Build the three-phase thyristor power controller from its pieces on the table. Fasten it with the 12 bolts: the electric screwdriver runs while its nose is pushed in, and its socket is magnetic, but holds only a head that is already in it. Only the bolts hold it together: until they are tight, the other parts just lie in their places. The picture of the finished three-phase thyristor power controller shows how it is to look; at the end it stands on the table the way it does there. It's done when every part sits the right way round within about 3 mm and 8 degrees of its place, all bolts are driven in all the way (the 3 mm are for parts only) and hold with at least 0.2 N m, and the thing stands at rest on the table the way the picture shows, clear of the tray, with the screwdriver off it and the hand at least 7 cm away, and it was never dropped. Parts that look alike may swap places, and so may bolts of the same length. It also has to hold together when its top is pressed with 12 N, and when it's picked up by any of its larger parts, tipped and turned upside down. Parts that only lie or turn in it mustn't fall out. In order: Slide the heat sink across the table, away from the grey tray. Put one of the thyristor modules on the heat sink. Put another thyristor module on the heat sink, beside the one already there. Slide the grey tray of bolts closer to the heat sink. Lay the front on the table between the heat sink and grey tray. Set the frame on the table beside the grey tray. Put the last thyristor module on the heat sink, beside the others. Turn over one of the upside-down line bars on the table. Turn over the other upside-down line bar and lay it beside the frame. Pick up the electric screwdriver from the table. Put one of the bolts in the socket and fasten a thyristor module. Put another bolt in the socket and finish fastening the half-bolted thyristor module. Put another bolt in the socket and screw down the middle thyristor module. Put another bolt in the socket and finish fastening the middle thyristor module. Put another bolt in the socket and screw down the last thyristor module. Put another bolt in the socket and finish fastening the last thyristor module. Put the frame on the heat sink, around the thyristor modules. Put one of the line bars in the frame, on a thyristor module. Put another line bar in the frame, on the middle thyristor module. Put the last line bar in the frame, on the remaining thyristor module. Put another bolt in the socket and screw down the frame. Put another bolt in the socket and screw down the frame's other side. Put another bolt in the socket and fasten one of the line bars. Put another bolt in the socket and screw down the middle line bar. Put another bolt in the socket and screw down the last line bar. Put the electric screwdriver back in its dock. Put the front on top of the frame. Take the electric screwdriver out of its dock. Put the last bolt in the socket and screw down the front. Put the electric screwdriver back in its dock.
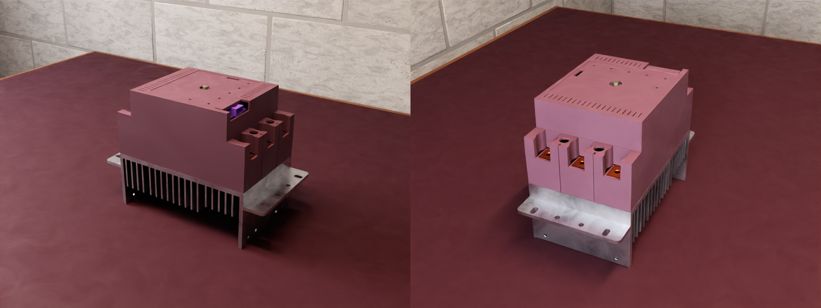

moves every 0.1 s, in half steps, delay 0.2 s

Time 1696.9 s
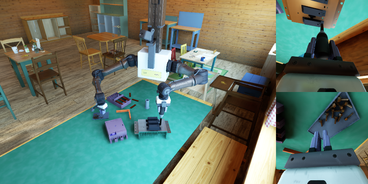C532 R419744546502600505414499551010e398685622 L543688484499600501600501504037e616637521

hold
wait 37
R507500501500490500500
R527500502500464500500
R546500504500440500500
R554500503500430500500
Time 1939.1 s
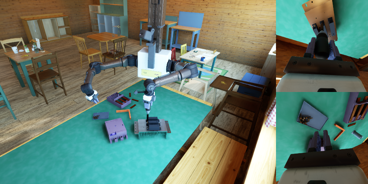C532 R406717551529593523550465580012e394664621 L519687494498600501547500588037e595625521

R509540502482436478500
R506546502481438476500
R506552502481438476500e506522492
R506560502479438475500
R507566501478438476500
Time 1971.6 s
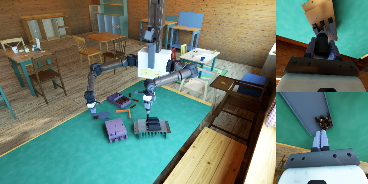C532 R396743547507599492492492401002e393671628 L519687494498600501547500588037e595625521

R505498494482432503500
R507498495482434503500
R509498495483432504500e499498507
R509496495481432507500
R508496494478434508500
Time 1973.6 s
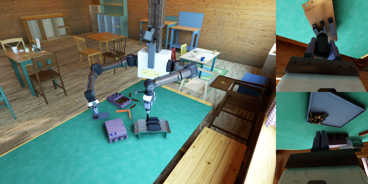C532 R404741542530588463578500563002e392675637 L519687494498600501547500588037e595625521

hold
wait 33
R500508497
R500522497
R503538497
R504546498e506514484
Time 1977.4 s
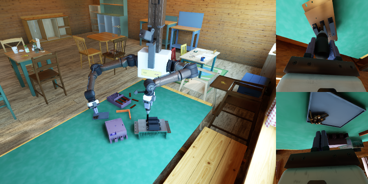C532 R404742542530588463578500562002e392676637 L519687494498600501547500588037e595625521

R504538498
R500522497
R497510500
R499506502
R497506503
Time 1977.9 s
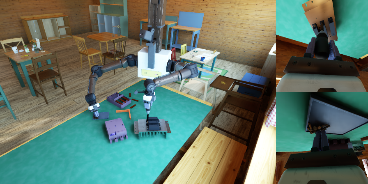C532 R405751541530588463578499562002e393679634 L519687494498600501547500588037e595625521

R496506505
R495506506
R496506507503500500500
R497508510
R495508512
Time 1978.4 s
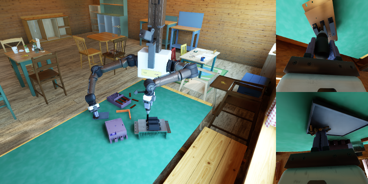C532 R404752542530588463578500562002e393679635 L519686494498600501547500588037e595625521

R494510513
R494510511
R495504509
R499494507
R503478503
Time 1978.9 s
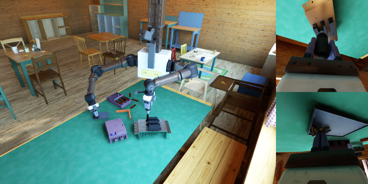C532 R403752543530588463578499562002e393679636 L519686494498600501547500588037e595625521

R503458497
R501452496
R500456497
R500470500
R500486500
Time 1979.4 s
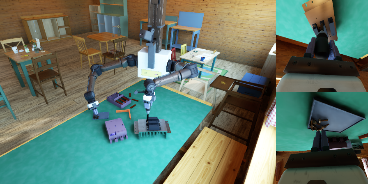C532 R403745544530588464578499562002e392676638 L519686494498600501547500588037e595625521

hold
R501500498
hold
hold
hold
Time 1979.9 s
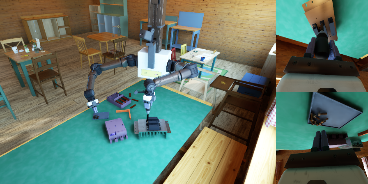C532 R403741544530588464578499562002e391675638 L519686494498600501547500588037e595625521

hold
hold
hold
hold
hold
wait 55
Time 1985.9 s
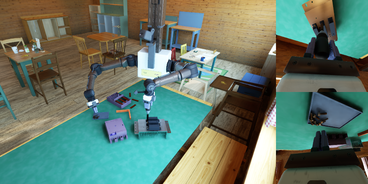C532 R403741544530588464578499562002e391675638 L519687494498600501547500588037e595625521

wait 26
R501500498499498502508
R510504498499486504500
R523510498501470511500
R534514497502454517500
R537516497502440523500e505500465
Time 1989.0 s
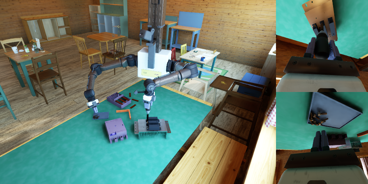C532 R403741544530588464577500564003e392675638 L519687494498600501547500588037e595625521

R530516501502434525500
R519512505502434525500
R507508514505436525500
R497504516507436526500
R485500521510436526500
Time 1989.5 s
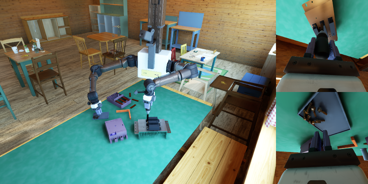C532 R412745544526595482532510594010e393676630 L519686494498600501547500588037e595625521

R475496524511438525500e500482487
R471492523511448522500
R473490517507460516500
R484496510505478509500
R493498505
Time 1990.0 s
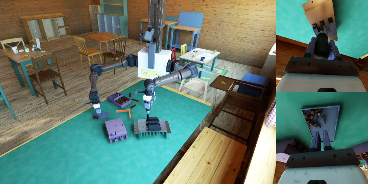C532 R408745550509600500476503597010e393673627 L519686494498600501547500588037e595625521

hold
hold
hold
hold
hold
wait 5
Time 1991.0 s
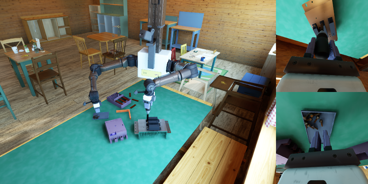C532 R405744551505600503466499594010e393672627 L519687494498600501547500588037e595625521

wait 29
R500506500 L498502499
R500518500500502500500 L497508500501500498500
R502532501500504500500 L499514502
R503540503 L502518501
R503540503500502500500 L502516501
R500530500 L500508500
